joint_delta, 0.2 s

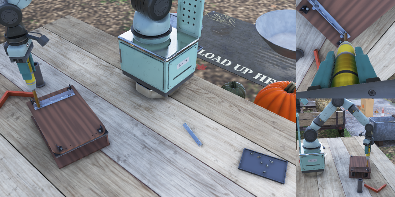R joints 10 34 -11 101 8 46 22, 466 -180 240, -1 0 -100, 73 68 0, 35. Camera 835 708 871, -56 -51 -66, -67 75 -1

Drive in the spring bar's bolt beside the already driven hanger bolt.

R498504500500500497502465
